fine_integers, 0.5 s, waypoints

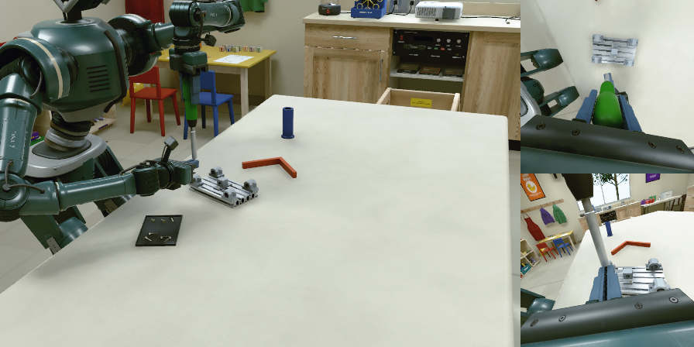R 364 -12 111, 8 98 -17, 100 -8 0, 3. L 364 -3 292, 0 0 -100, 87 -50 0, 36. Base. Camera 1052 -1245 682, -34 85 -39, 93 37 -1
36374,-1241,11087,-13932,-12868,-11761,280,36408,-322,29201,-27167,-15735,-83,3619,0,0,0

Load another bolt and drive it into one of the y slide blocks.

36242,-2701,11272,-13959,-12871,-11757,1780,36400,-289,29324,-27200,-15739,-22,2620,0,0,0
